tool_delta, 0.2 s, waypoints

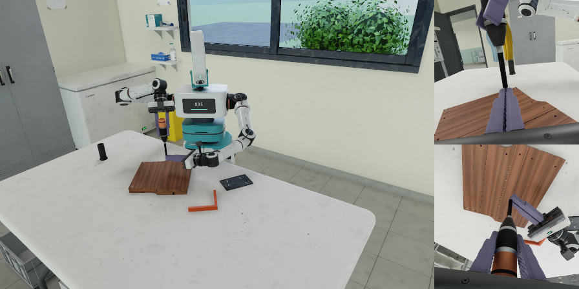R -300 626 1436, 6 84 -53, 99 0 12, 36. L -292 765 1442, -92 11 39, 39 0 92, 2. Base. Camera 875, -2 44 90, 100 4 0

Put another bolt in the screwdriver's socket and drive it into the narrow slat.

R500501501500500500464 L503500500500501500498 B500500500
